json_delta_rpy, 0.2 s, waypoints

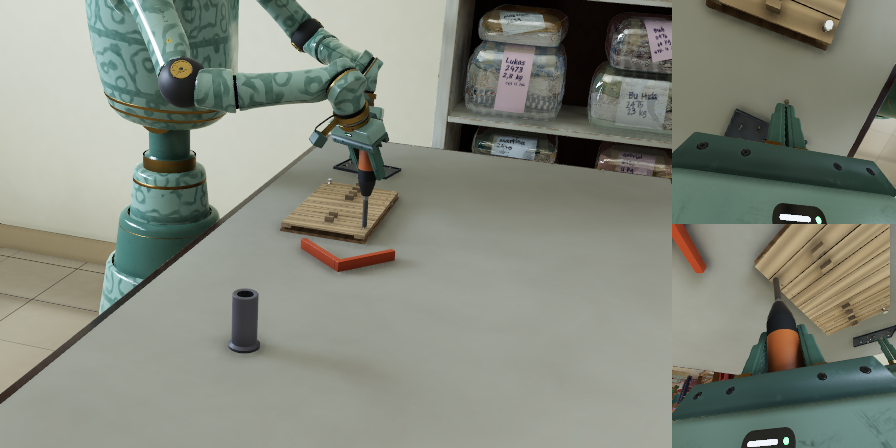R 545 -224 141, 24 40 -88, -87 49 -1, 37. L 422 150 62, 1 -23 -97, -100 -6 1, 2. Base. Camera 902 -1881 643, -23 91 -34, 96 27 6

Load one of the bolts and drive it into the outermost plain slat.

{"right": {"position": {"x": 0.5, "y": 0.1, "z": -4.5}, "rotation": {"roll": 0.0, "pitch": 0.3, "yaw": 0.0}, "grip": 0.00}, "left": {"position": {"x": 6.9, "y": -51.4, "z": 0.3}, "rotation": {"roll": -6.1, "pitch": -0.7, "yaw": 0.1}, "grip": 0.00}}
